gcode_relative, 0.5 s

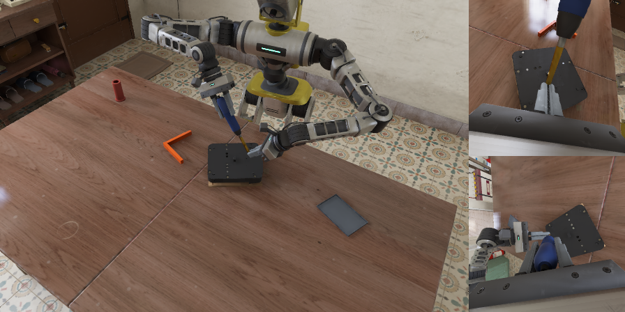R 442 -33 1023, 25 51 -82, 18 -86 -48, 30. L 438 65 871, -1 -72 -69, -100 1 1, 2. Base. Camera 1298 362 1748, -66 -28 -70, -40 92 1

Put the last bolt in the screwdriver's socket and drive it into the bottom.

T1 G91 G1 X0.0 Y0.0 Z0.0 A0.0 B0.0 C0.0 S0.1
T2 G91 G1 X-0.2 Y3.2 Z-6.1 A0.0 B0.0 C0.0 S0.0
